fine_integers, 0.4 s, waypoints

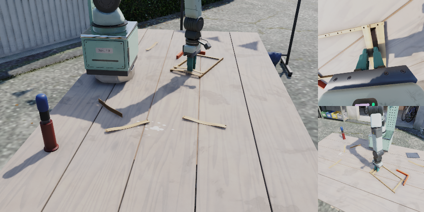R 373 76 28, 0 0 -100, -41 -91 0, 18. Camera 402 -1425 634, -11 87 -48, 99 13 0
37311,7600,2790,30689,-6525,-54,1784

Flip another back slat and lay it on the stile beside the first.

37475,7634,2600,30694,-6518,-39,1453
